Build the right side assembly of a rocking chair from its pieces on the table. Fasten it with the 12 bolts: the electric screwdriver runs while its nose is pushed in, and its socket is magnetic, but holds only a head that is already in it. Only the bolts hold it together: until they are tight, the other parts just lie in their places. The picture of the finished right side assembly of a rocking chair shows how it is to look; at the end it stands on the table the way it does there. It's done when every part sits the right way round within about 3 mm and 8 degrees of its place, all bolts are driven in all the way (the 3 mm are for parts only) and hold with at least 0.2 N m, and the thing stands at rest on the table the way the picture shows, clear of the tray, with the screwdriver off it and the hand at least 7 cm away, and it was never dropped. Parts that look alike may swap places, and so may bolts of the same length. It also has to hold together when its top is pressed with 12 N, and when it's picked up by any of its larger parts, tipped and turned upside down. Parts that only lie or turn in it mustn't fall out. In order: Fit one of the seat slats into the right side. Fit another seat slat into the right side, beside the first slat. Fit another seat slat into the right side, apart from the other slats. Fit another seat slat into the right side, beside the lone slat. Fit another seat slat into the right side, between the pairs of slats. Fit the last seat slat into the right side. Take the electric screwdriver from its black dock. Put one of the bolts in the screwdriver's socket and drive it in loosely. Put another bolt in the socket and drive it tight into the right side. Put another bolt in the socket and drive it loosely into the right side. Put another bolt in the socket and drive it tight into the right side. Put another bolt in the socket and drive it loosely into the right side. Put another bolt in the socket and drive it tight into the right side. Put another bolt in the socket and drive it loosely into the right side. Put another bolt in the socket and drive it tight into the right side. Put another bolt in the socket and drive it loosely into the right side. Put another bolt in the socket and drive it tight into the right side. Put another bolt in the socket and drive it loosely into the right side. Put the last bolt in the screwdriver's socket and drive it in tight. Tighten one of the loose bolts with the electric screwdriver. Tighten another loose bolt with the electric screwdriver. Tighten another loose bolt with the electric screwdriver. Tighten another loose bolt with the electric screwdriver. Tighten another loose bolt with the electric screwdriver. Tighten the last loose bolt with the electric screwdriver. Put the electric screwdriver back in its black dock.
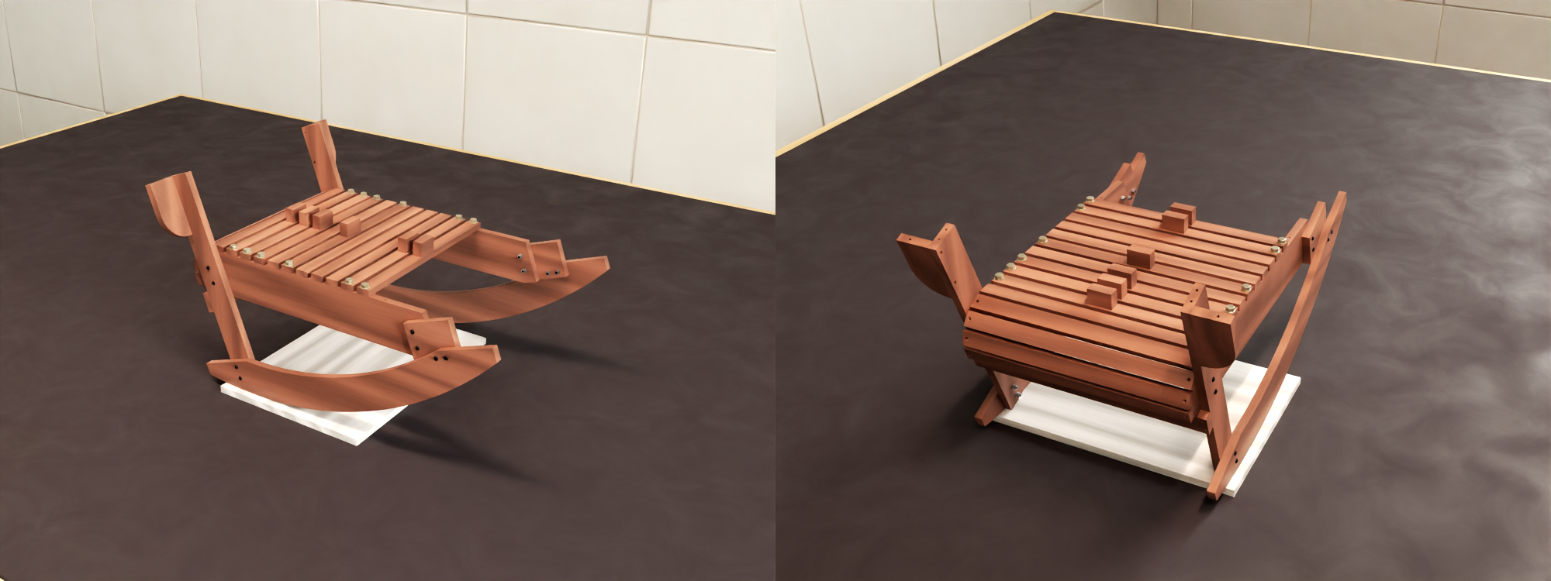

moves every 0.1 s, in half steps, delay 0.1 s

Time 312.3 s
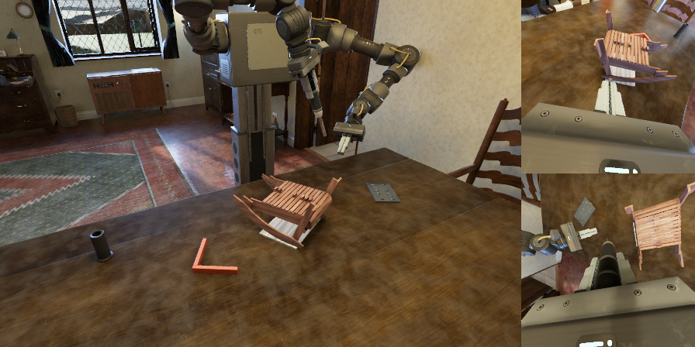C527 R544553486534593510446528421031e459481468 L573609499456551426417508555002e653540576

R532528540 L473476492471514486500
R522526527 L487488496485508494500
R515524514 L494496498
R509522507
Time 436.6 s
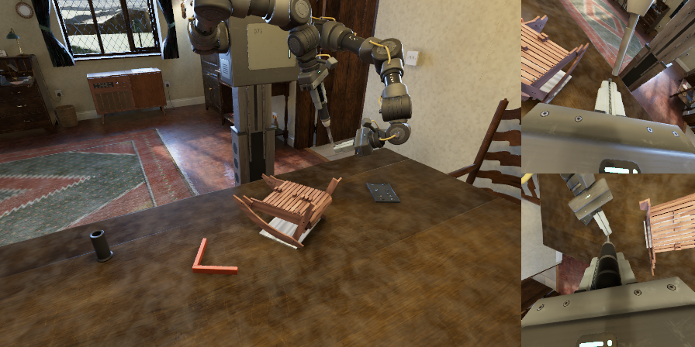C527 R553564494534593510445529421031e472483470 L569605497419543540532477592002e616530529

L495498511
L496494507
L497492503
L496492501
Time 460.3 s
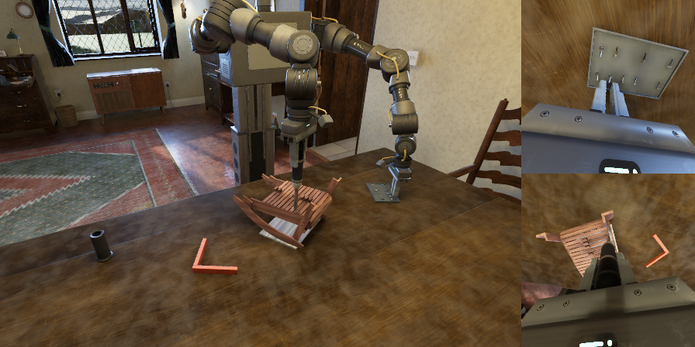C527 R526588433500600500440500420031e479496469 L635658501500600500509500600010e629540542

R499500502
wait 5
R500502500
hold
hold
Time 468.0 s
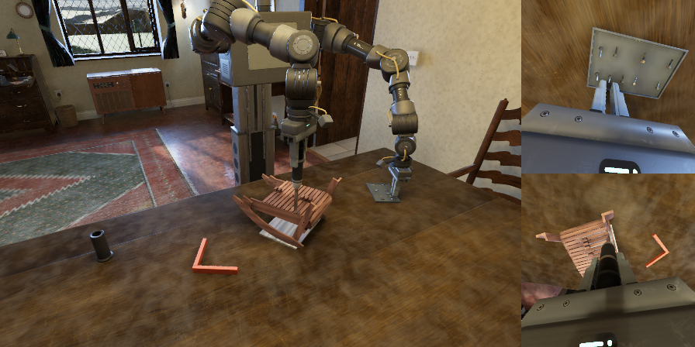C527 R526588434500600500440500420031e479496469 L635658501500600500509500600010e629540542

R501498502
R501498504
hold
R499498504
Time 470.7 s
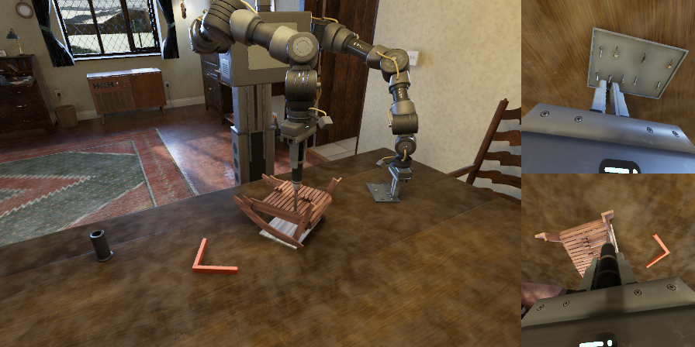C527 R526589434500600500440500420031e479497468 L635658501500600500509500600010e629540542

hold
hold
R500498500
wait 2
R499500502
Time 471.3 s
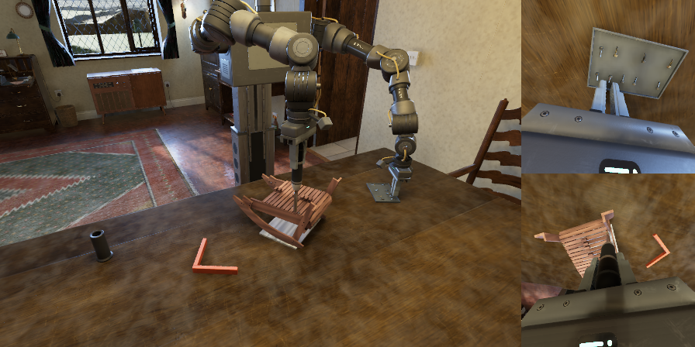C527 R526590434500600500440500420031e479497468 L635658501500600500509500600010e629540542

hold
R499500502
R500500500
hold
hold
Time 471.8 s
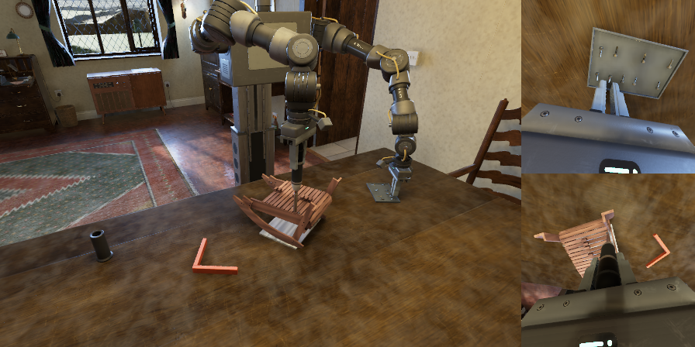C527 R526590434500600501440501420031e479498468 L635658501500600500509500600010e629540542

hold
hold
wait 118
R500502500 L498504499
L498508499
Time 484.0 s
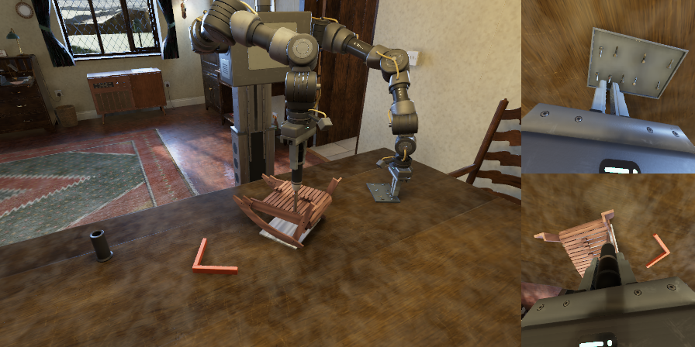C527 R526590434500600500440500420031e479498468 L635658501500600500509500600010e629540542

R500506500 L498510501
R500508500 L500508500
L501508498
L501508498
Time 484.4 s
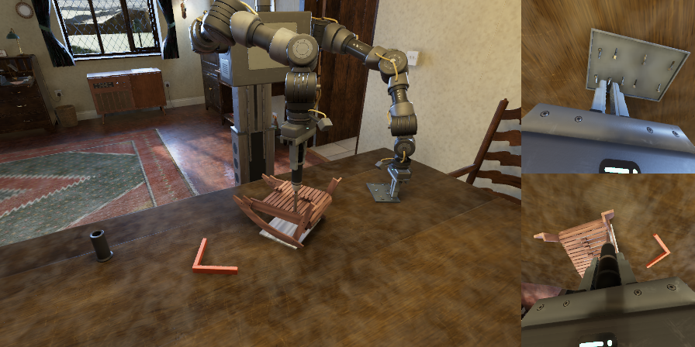C527 R526590434500600500440500420031e479498468 L634659501500600500509500600010e628542542

R500506500 L500506500
L500504500
L500504500
R499506502 L500504500500500500491
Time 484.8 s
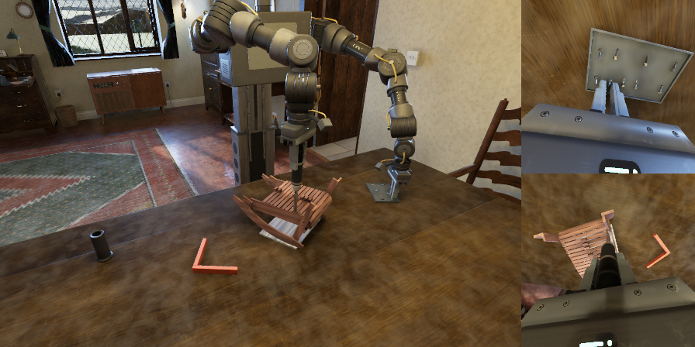C527 R526591434500600500440500420031e480498468 L634660501500600500509500600010e628543541

R500508500
hold
hold
hold
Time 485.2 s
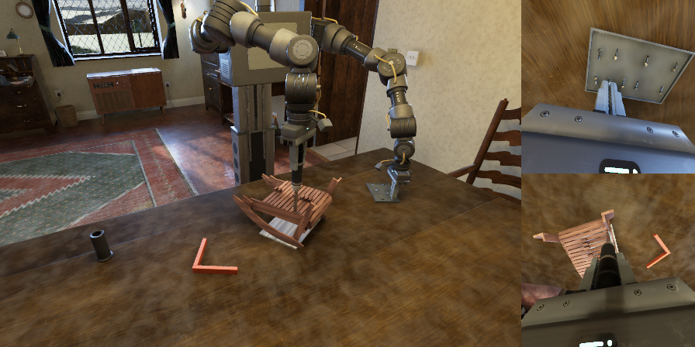C527 R526591434500600500440500420031e480498468 L634661501500600500509500600003e627543541

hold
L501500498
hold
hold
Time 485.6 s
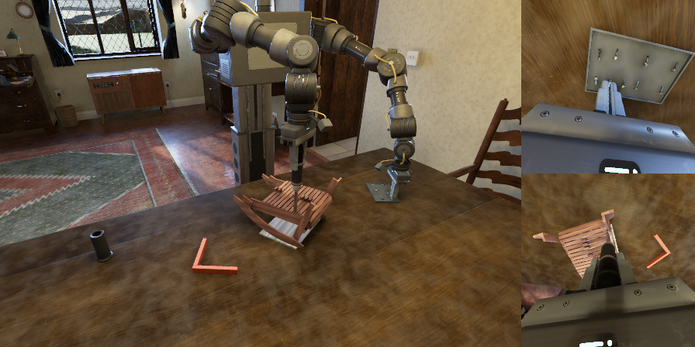C527 R526591434500600500440500420031e480498468 L634661501500600500509500600002e627543541

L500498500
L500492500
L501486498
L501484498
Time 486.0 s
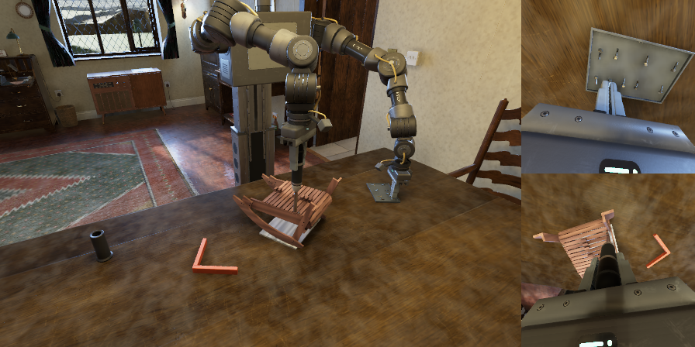C527 R526591434500600500440500420031e480498468 L635660501500600500509500600002e628543541

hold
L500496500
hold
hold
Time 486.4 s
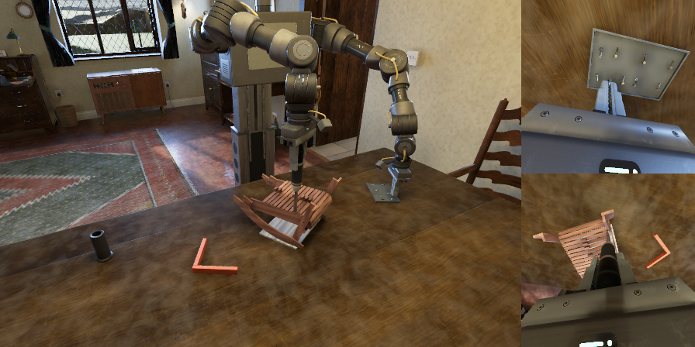C527 R526591434500600500440500420031e480498468 L635658501500600500509500600003e629541541

hold
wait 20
L501496498
R500502500 L496484499
R496500499501500498500 L488470499503502505500
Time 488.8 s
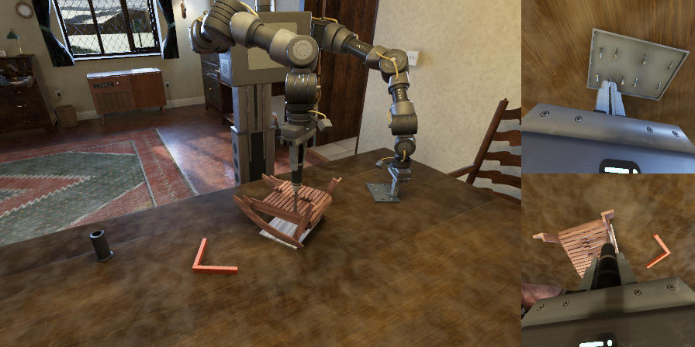C527 R526591434500600500440500420031e480498468 L635658501500600500509500600002e629540541

R479502494504500487500 L465456499508502517500
R461504489508500473500 L440446498513502529500
R452506485510500465500 L419440498517504536500
R452508485510500465500 L407434497518506538500
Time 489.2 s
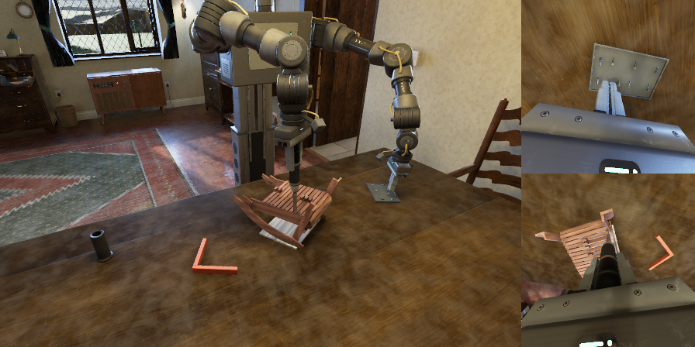C527 R524591433506600502440505420031e469498465 L630651501493600503510498599002e631534541

R456512486511500468500 L406434494520504541500
R458514486509500469500 L408438495519504543500
R460516489508500471500 L410436495519504545500
R463516490508500473500 L406432494519504545500
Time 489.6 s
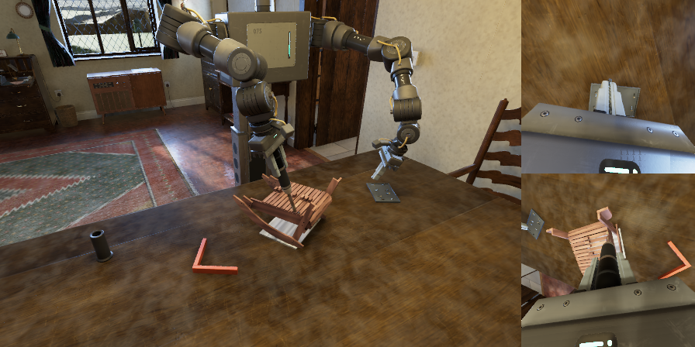C527 R513593430533594510445528421031e446504462 L610637500464592517516488598002e628530537

R474512495505500483500 L406428494517504542500
R490504499 L407428492517504542500
R499496502 L410430495517504542500
R504490501 L412434496517504544500
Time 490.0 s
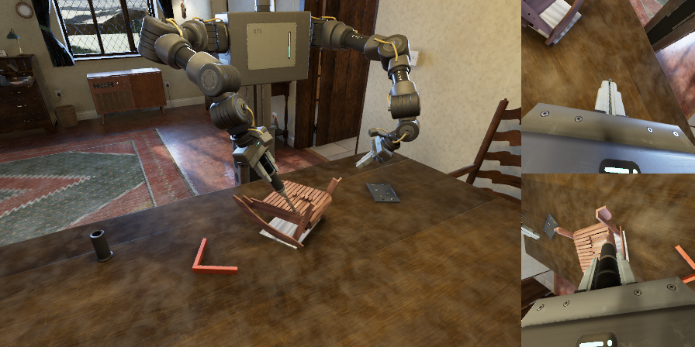C527 R508595429547587514450539423031e435509463 L590622498440574529523481596002e622528532

R500482500 L416434497515502542500
R494474498 L426438498514502537500
R484468498 L442452498511502528500e495506496
R480458497 L461470499507500519500
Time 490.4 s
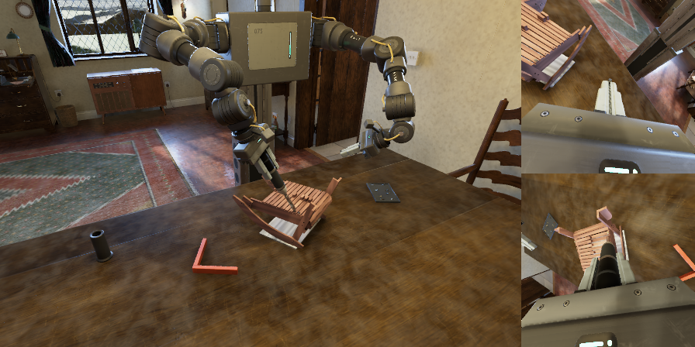C527 R508592429545588513449537422031e435507463 L574609498423551538531479593002e617529529

R480438497500500500500 L483486501
R488420505499500502500 L496496501501500504500
R509426534499500504500e487446509
R533442561499500504500 L499500502
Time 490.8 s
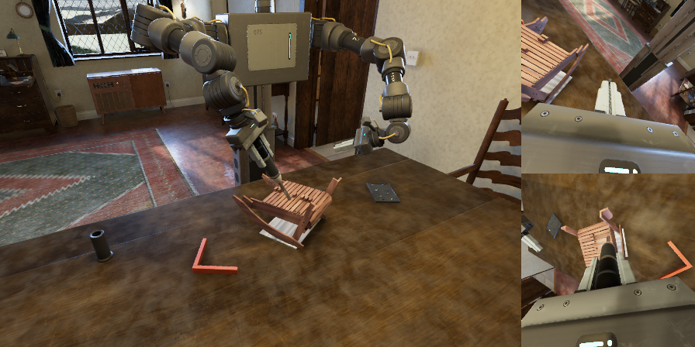C527 R504581428544589513449537422031e431500464 L569605497419543539533478592002e617530529

R551458579499500504500
R557470585
R561474586499498502500
R561478586499498504500
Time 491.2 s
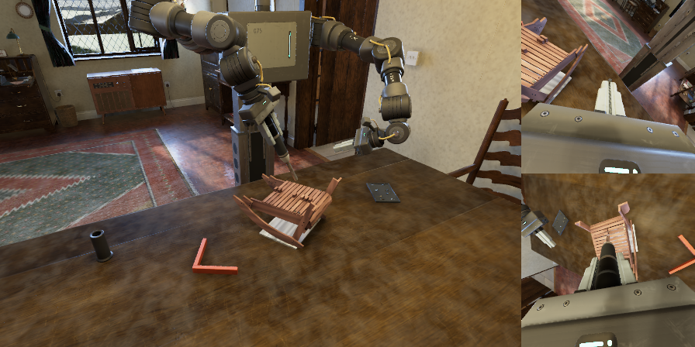C527 R513572442542590512448534422031e431493465 L568605497419543540533478592002e617530529

R561476586
R561474586501500502500e548476501
R562474584501500502500
R564476582499500504500
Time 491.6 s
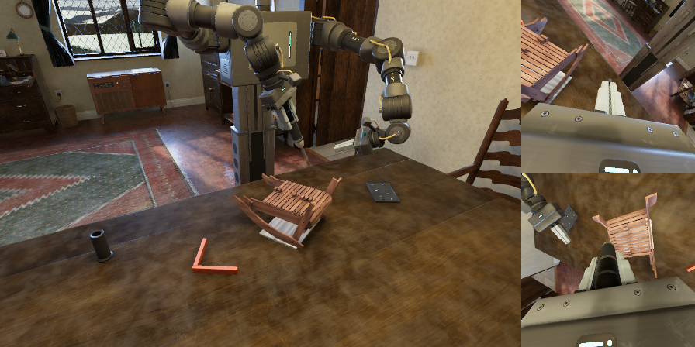C527 R524568457540591511447533422031e439490465 L569605497419543540533478592002e617530529

R562478582499500504500
R560478581
R558478583499500502500
R556478580499500504500
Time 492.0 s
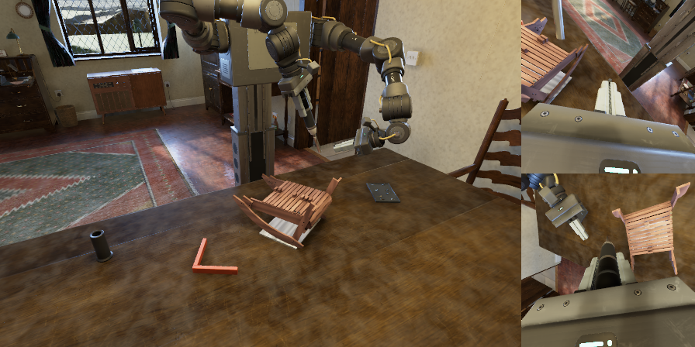C527 R539563476537592511446531422031e452486466 L569605497419543540533478592002e617530529

R550482572e571474520
R542490559
R530502542500500500500
R521510522
